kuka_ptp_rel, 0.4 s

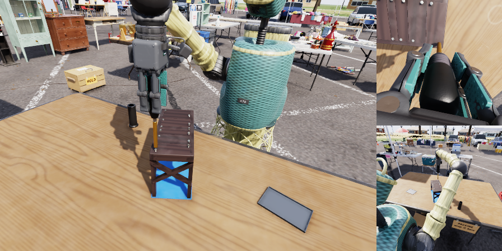R joints 132 19 54 67 -47 -91 111, 866 -110 344, 0 0 -100, 97 24 0, 33. Torso joints 436. Base. Camera 1244 162 564, -77 -36 -53, -45 89 5

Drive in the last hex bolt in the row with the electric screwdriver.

PTP_REL {A1 -0.15, A2 0.10, A3 -0.27, A4 0.51, A5 -0.04, A6 0.61, A7 0.14}
GRIP(23.3)
